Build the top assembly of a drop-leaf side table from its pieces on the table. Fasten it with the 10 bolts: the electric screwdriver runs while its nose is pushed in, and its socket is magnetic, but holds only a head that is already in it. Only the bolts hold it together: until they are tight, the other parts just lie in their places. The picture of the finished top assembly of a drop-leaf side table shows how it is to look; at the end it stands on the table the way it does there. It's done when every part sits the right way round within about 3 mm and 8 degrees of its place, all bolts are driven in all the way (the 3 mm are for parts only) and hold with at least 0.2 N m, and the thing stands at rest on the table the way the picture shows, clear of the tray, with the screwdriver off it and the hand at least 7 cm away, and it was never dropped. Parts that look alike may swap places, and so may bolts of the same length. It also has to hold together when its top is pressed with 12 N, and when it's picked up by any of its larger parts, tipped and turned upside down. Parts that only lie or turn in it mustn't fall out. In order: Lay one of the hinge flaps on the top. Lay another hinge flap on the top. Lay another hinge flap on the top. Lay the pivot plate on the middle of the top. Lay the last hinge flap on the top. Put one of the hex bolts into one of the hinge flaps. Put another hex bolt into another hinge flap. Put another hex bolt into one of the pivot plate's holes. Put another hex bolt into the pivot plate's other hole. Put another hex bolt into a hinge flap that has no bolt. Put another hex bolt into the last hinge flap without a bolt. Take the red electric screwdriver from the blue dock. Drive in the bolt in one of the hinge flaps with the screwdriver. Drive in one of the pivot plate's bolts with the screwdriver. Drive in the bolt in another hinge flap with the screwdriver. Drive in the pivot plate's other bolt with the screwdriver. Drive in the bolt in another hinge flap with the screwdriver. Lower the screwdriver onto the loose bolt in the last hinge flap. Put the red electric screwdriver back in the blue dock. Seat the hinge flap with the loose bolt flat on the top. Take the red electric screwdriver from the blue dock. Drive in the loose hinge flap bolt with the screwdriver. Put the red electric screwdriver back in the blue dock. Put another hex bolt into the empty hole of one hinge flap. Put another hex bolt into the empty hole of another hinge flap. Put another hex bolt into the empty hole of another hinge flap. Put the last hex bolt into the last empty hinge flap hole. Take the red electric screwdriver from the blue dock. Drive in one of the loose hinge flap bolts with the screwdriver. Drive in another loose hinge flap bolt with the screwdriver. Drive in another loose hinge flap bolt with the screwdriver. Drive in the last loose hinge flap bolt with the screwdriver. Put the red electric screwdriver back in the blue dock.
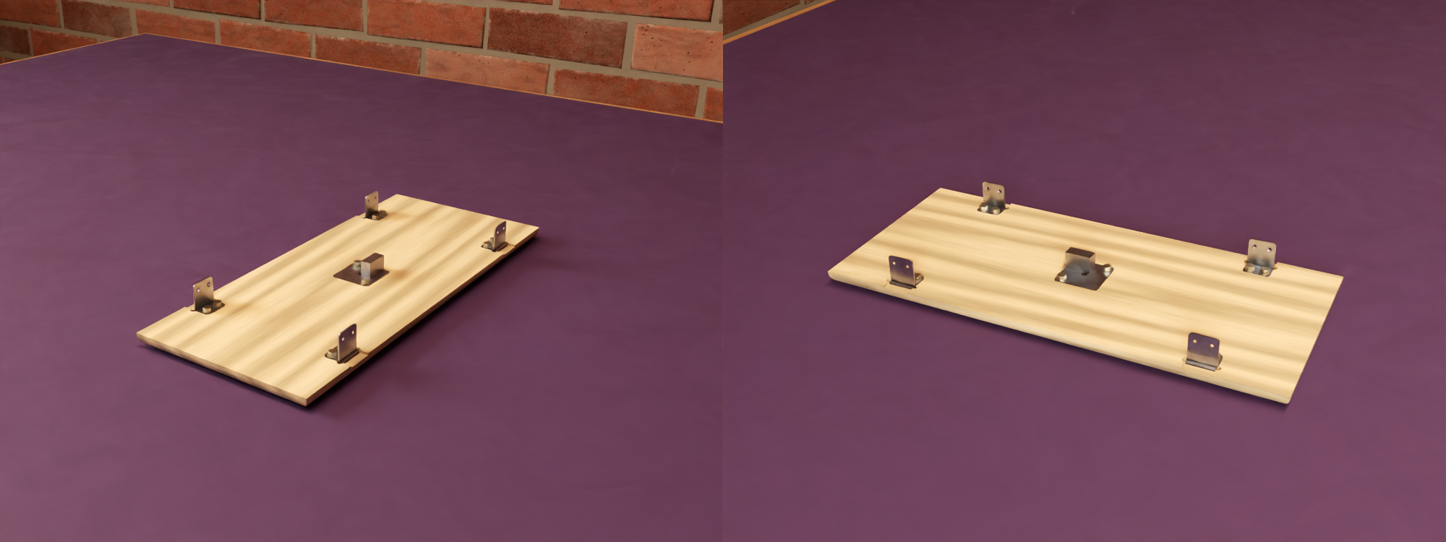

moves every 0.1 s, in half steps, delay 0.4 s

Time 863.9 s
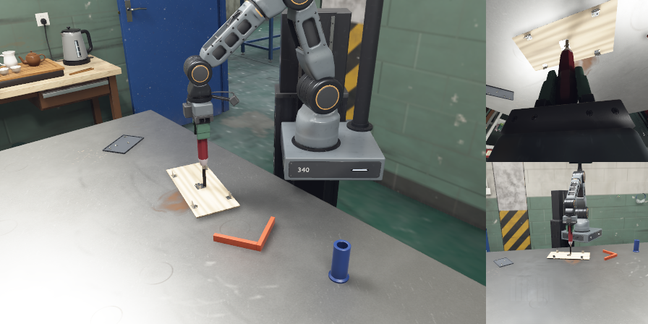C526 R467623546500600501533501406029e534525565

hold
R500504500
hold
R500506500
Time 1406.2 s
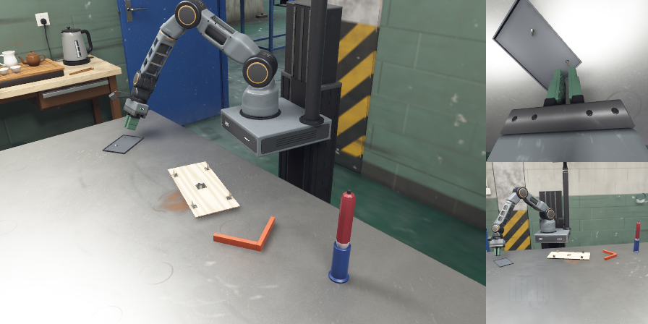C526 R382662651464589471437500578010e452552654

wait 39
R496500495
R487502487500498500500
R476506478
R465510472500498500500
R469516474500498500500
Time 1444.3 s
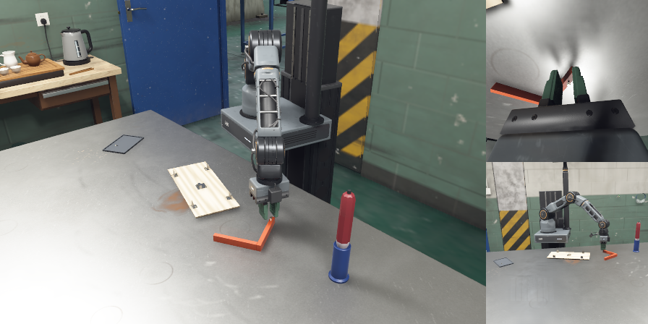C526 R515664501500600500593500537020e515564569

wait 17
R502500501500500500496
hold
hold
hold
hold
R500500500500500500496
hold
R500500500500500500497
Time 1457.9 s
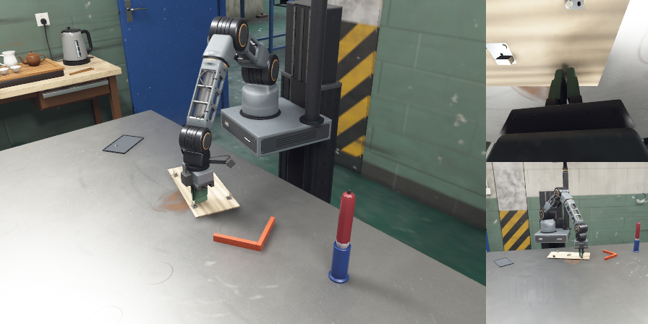C526 R465665523500600500556500417006e489556578

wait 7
R498500499
R497502498
R498504499
R500504500
R500504500
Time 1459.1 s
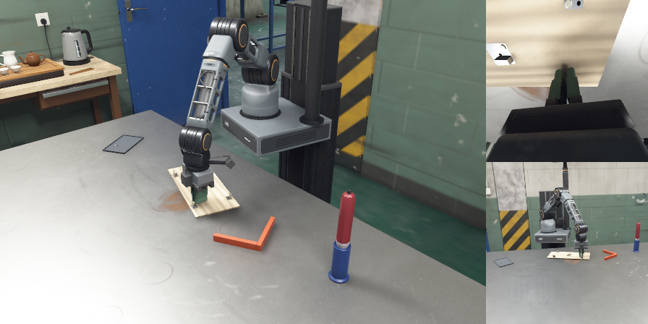C526 R465666523500600500556500417006e489556578

R500504500
R500504500
hold
R499506502
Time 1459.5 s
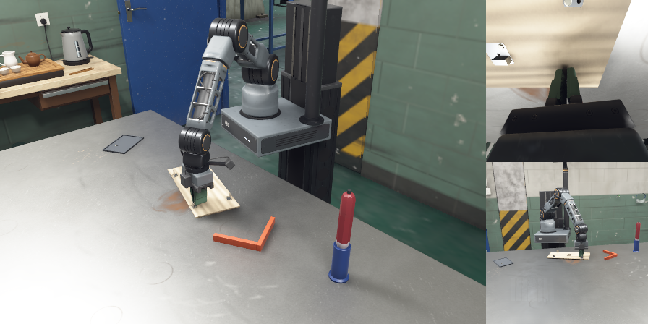C526 R465666522500600500556500417006e488557578

R499508502
R497508501
R497506501
R500500500
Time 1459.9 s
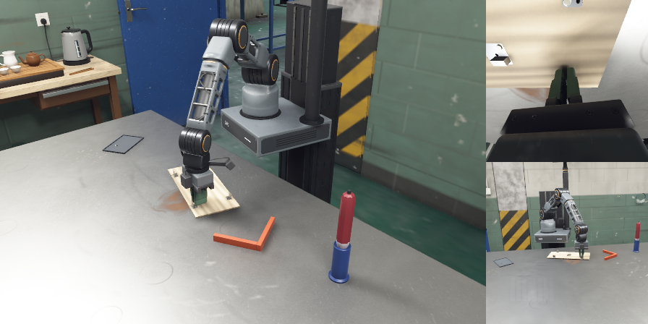C526 R465667522500600500556500417006e488557578

R498500499
hold
hold
hold
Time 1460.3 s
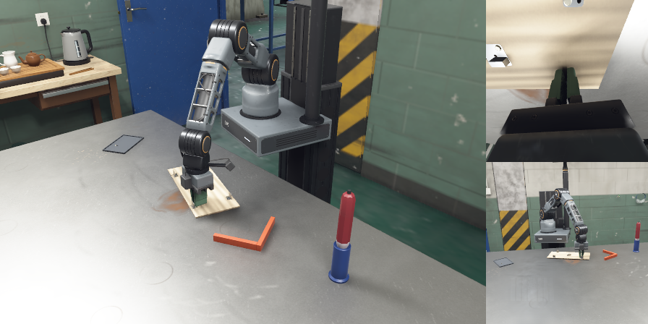C526 R465667522500600500556500417006e488558578

hold
hold
hold
hold
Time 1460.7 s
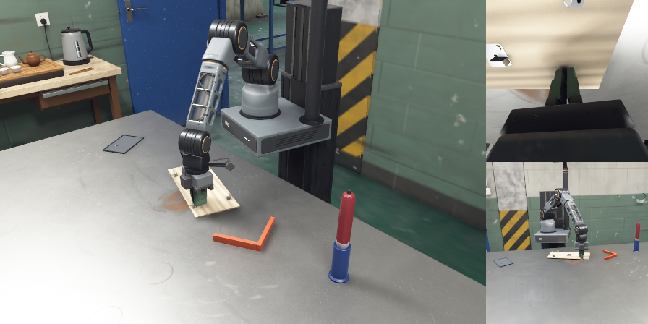C526 R465667522500600500556500417006e488558577

hold
hold
hold
hold
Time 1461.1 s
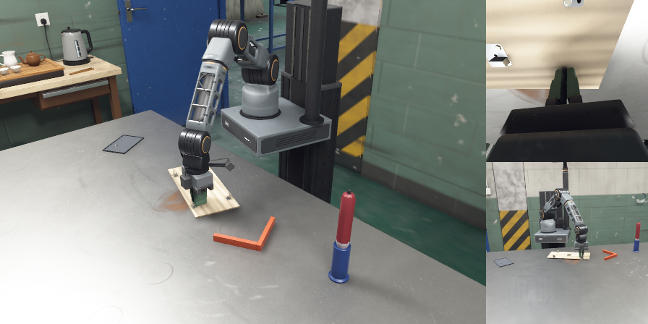C526 R465667522500600500556500417006e488558577

hold
hold
hold
hold
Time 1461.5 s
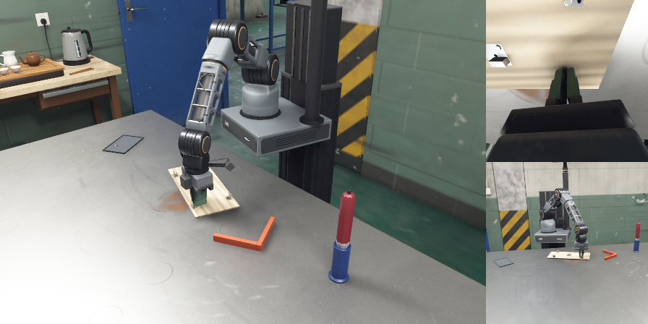C526 R465667522500600500556500417006e488558577

hold
hold
hold
hold
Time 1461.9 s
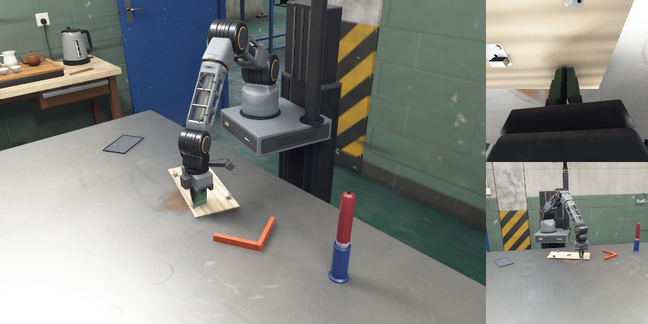C526 R465667522500600500556500417006e488558577

R499500502500500500514
R499500502500500500504
hold
R500490500
R501478498500500500496
R500472500500500500496
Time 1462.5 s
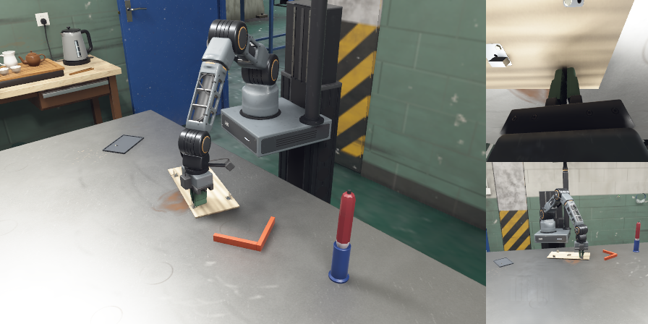C526 R465667522500600500556500417006e488558578

R500472500
R500482500
R500492500
hold
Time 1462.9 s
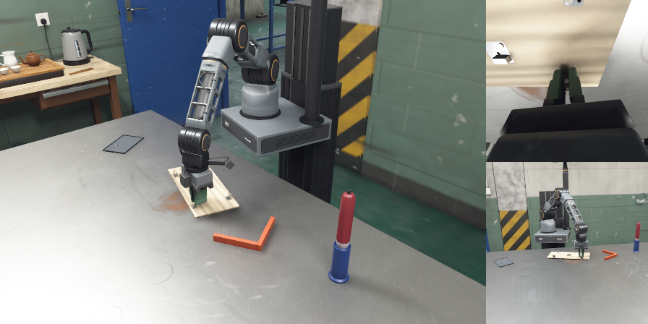C526 R465664522500600500556500417010e488555579

hold
hold
hold
hold
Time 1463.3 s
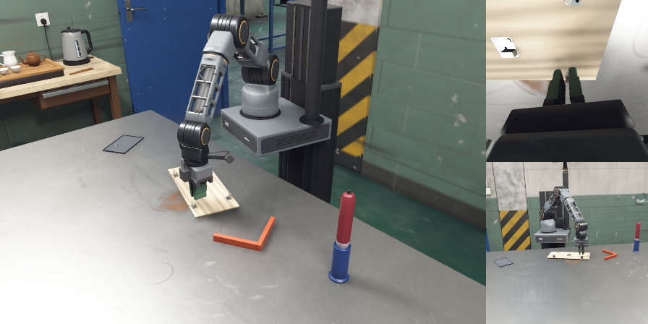C526 R465661522500600500556500417011e489554580

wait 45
R500494500
R500484500
R493478512500510500500
R481476533501526498500
R463480550501544498500
R450492564502558497500
R445502569500566496500
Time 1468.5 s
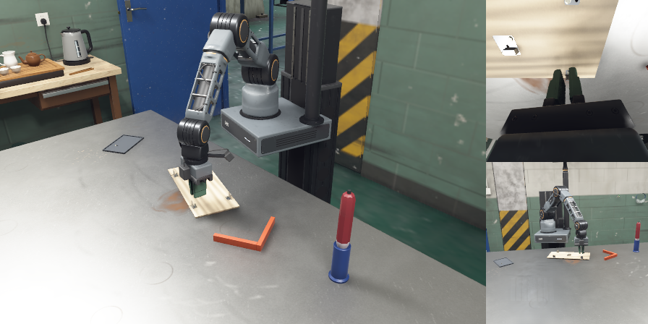C526 R464659522500600500555500417011e489553580

R443504568500566496500
R444502571500566496500
R441504572500568496500
R443506573499568497500
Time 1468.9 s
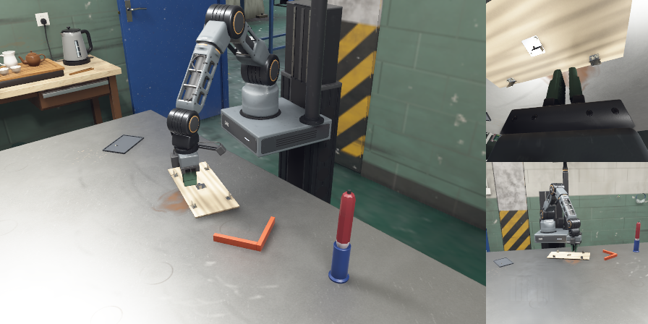C526 R455656536502600500516500401011e484547588

R442508570499566497500
R444506571499566497500
R443504573499568497500
R443502573498568496500
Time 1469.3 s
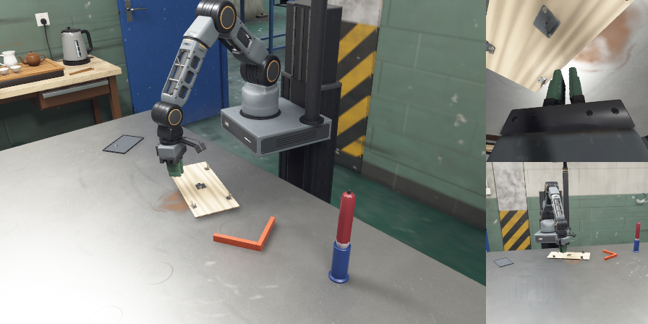C526 R442657551505600498466500406011e477545596

R440500569497566498500
R439502571498566499500
R443504573498568499500
R443506573497568498500
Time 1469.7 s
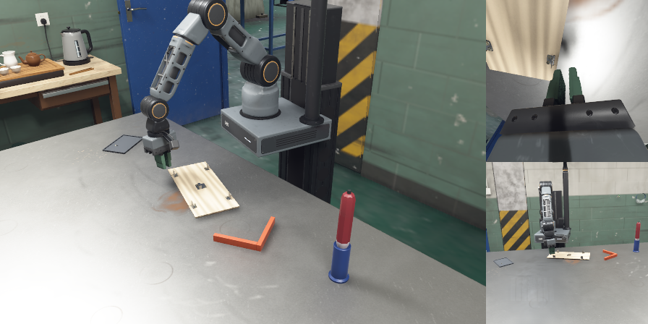C526 R430658567506600494424500435011e470544604

R440504569496566500500
R437504570497566501500
R441506572497568501500
R441506572496566502500
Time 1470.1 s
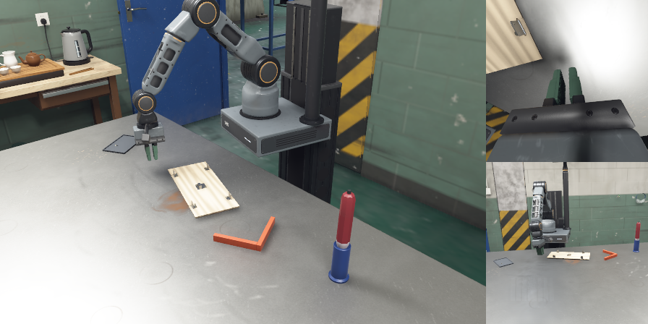C526 R419659580503599490403501474011e465544611

R439506571496566502500
R440506569496566502500
R439504571498568503500
R440502574498568503500
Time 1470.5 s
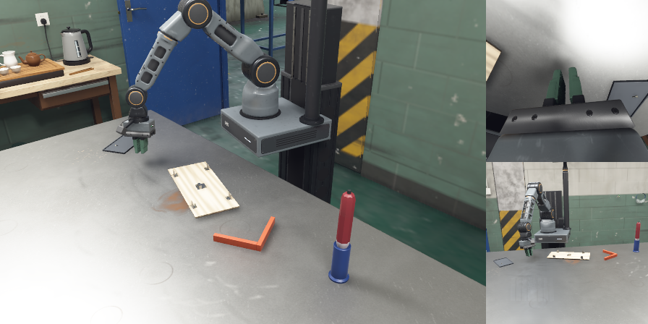C526 R404660597496599486405500530011e458546621

R437500574498566503500
R441500572498564503500
R447502566500560504500
R459502550501548503500
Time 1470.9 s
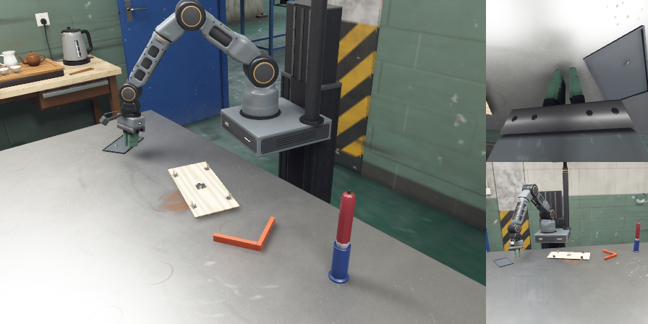C526 R391661612488599488432500573011e454550629

R472502532501530503500
R485502517501516503500
hold
R499500502500502500500
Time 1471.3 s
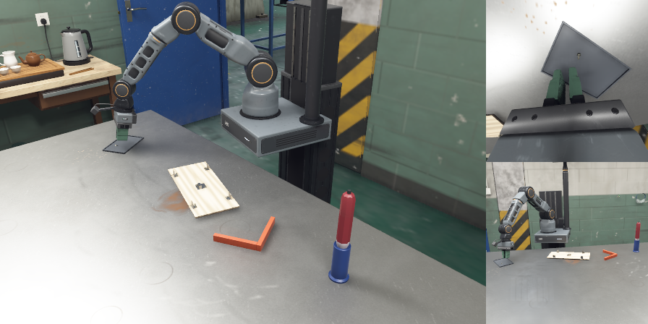C526 R379661626482598494469500595011e450554634

hold
hold
hold
hold
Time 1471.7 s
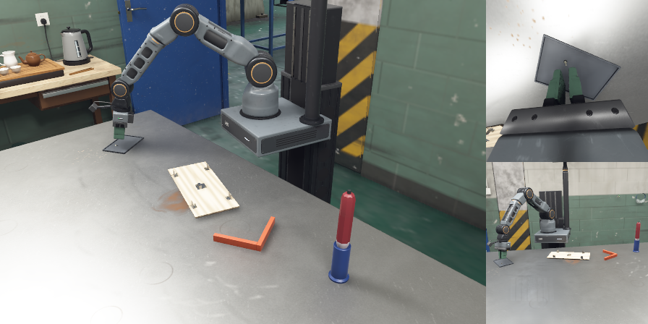C526 R377662628480598495476500597011e449555635

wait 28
R497502498
R488504497
R477510496501502503500
R464520490500504504500
R462526489499504506500
R476526493
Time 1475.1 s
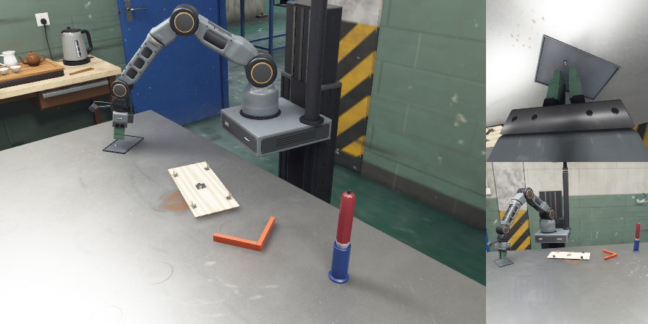C526 R377662628480598495476500597011e448556635

R492520498499502502500
R499512497
R501506498
hold
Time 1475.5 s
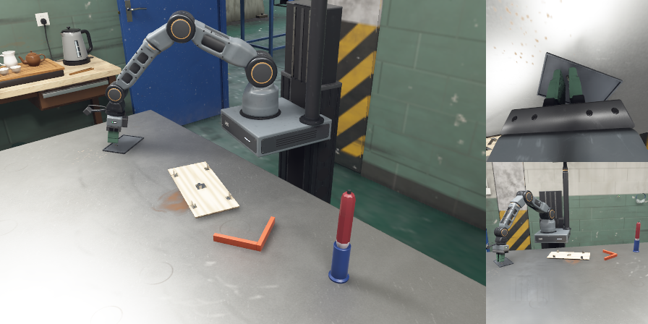C526 R370666627478597495478500598011e445561634

hold
hold
hold
hold
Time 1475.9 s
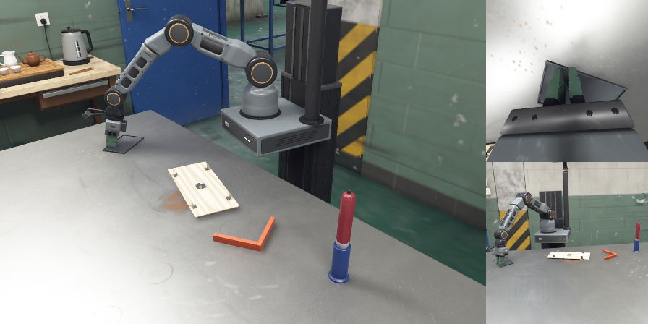C526 R369669626477597495479500598011e444563634

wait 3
R500500500500500500497
R500500500500500500509
hold
R500500500500500500509
R500500500500500500497
hold
R500500500500500500497
hold
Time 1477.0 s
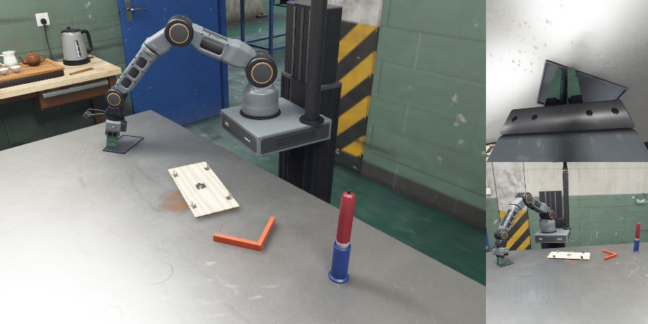C526 R370669626477597495479500598007e444563634

hold
hold
hold
R500500500500500500496
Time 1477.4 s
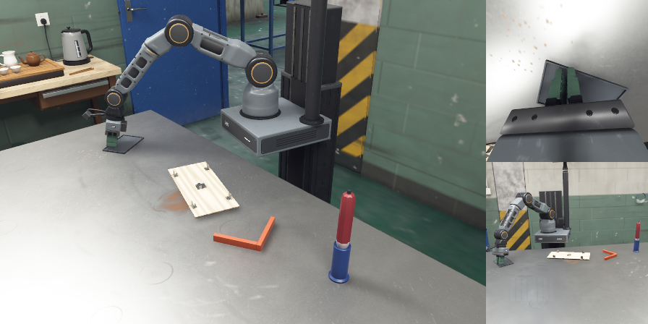C526 R370669626477597495479500598006e444563634

R500500500500500500497
hold
R500500500500500500509
hold
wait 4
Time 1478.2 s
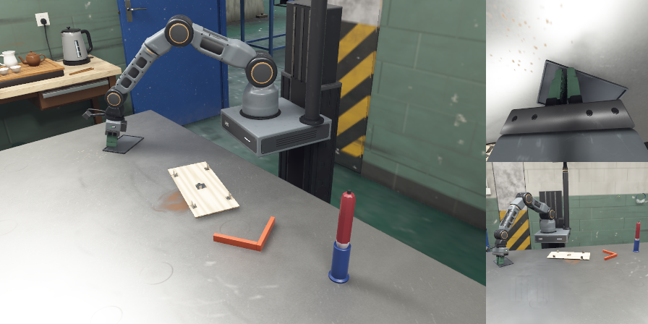C526 R370669626477597495479500598007e444563634

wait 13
R500496500
R500486500
R502470501
R503450499
R510440492500490500500
R523436477500470500500
R538446464500452500500
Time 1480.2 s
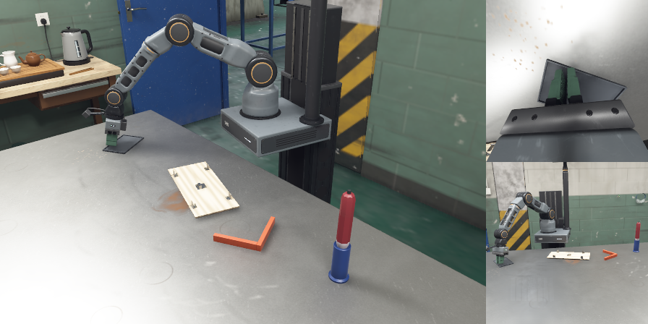C526 R370666626477597495479500598007e445561634

R549466457499440502500
R555486454499434502500
R556494452499432502500
R557494448499432502500
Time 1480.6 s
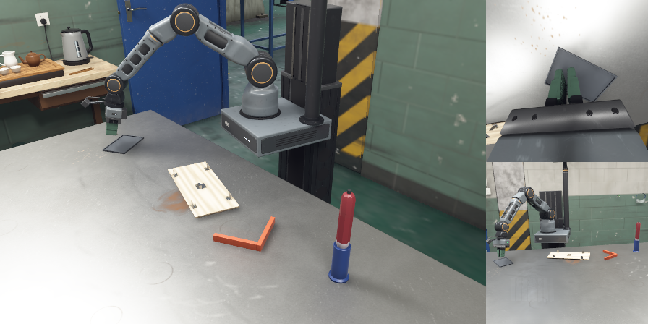C526 R373654623477597492465500594007e450554634

R559494449497432501500
R560494450498432499500
R559494452497432501500
R560494450497430501500
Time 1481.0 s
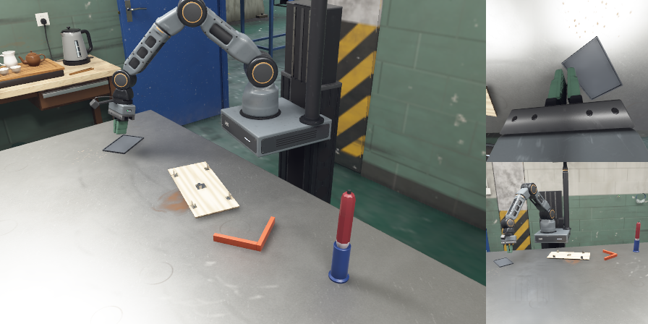C526 R385651613483597482425499566007e456546632

R559492452497432501500
R562492451498432499500
R563492454498432499500
R562494455498432499500
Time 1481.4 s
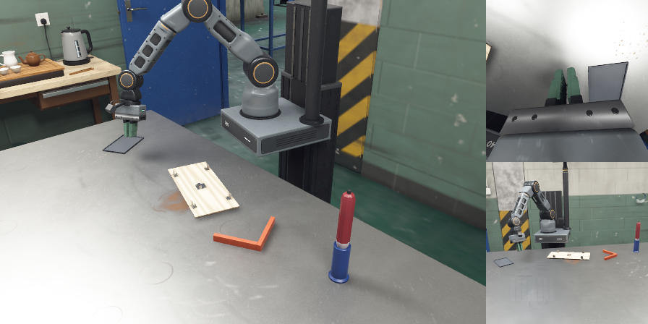C526 R398649602493596474402499521007e460543628

R561494457497432498500
R559494456497432498500
R557494455498434499500
R557494455498432499500
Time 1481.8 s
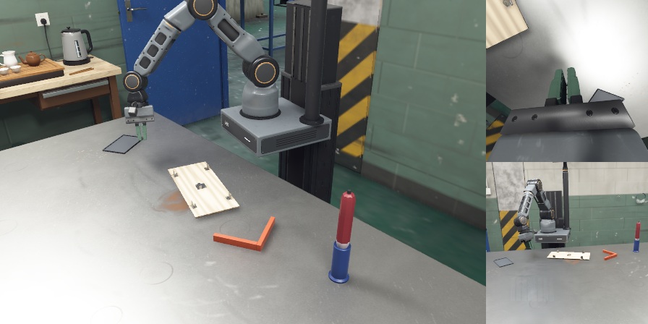C526 R413647591509596473407499463007e465539623

R557494455498432496500
R558494458498432496500
R558494458498434499500
R558494458498434499500
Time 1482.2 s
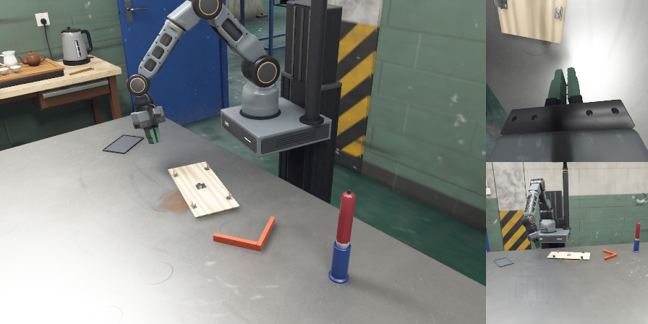C526 R425646582521595479432499427007e468539619

R558492458499432497500
R555492458500432496500
R553492457499432497500
R555494458499434497500
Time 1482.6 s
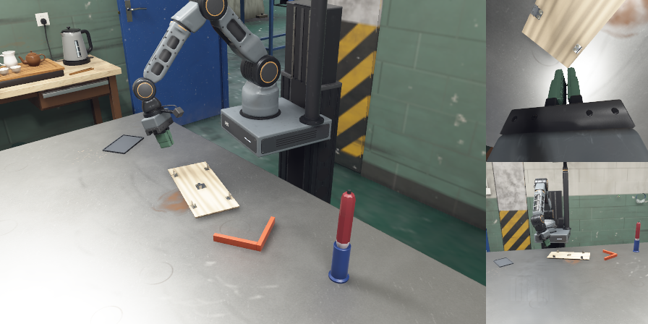C526 R439645572531595493483498402007e473539611

R558496458499434497500
R558496458501432498500
R555496458501434498500
R552496459502434497500
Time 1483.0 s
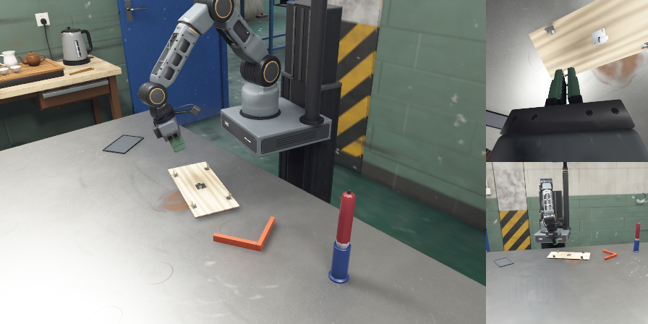C526 R450643563533594509533498406007e478539603

R552494459502432497500
R553492457501432498500
R553492457501434498500
R553494457501434498500
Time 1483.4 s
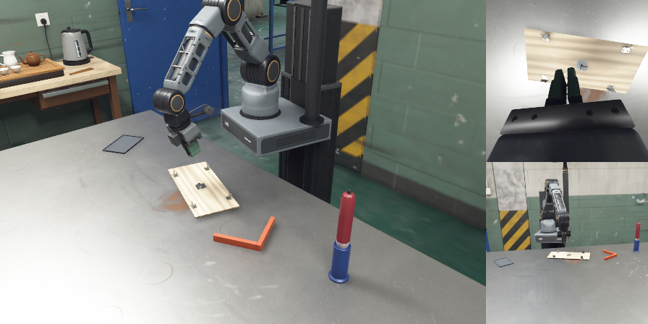C526 R462642554526593525575497434007e485541595

R552494452501434498500
R550492451501432498500
R550492451503432499500
R549494453502432501500
